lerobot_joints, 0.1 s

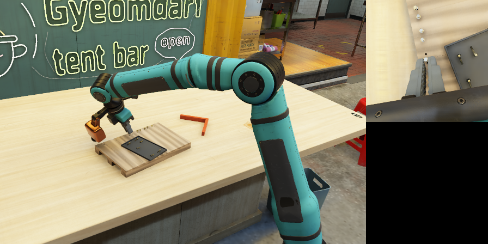R joints -25 19 93 -26 77 -64, 773 222 56, 6 -43 -90, -99 -12 -1, 6. Base. Camera -257 784 725, 68 -56 -47, -60 -80 7
{"j1.pos": -24.5, "j2.pos": 19.4, "j3.pos": 92.7, "j4.pos": -25.5, "j5.pos": 77.2, "j6.pos": -64.2, "grip.pos": 5, "forward.pos": 0.0, "left.pos": 0.0, "turn_left.pos": 0.0}

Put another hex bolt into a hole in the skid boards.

{"j1.pos": -24.2, "j2.pos": 19.4, "j3.pos": 92.9, "j4.pos": -25.6, "j5.pos": 76.9, "j6.pos": -64.4, "grip.pos": 0, "forward.pos": 0.0, "left.pos": -0.2, "turn_left.pos": 0.0}
